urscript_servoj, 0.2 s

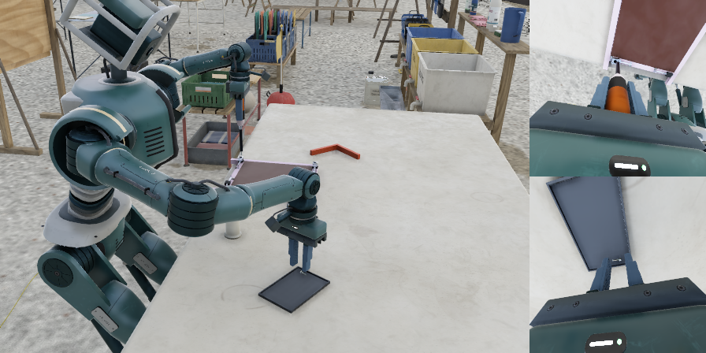R joints 83 33 -94 89 -96 82 -3, 499 -142 40, 0 0 -100, -86 51 0, 25. L joints 99 112 -79 126 -81 108 15, 232 469 199, 0 0 -100, 1 -100 0, 30. Torso joints 309. Base. Camera 582 -1207 738, -14 90 -41, 99 16 1
servoj([1.4441, 0.5743, -1.6323, 1.5558, -1.6776, 1.4384, -0.0449]) # right
rq_move(196) # right
servoj([1.7338, 1.9580, -1.3773, 2.2016, -1.4133, 1.8821, 0.2702]) # left
rq_move(185) # left
set_torso([0.309])
set_base([0.000, 0.000, 0.0000])

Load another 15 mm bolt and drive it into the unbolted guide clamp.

servoj([1.4460, 0.5748, -1.6310, 1.5558, -1.6773, 1.4390, -0.0450]) # right
servoj([1.6386, 1.9701, -1.3331, 2.2051, -1.4117, 1.8211, 0.2591]) # left
rq_move(255) # left
set_torso([0.310])
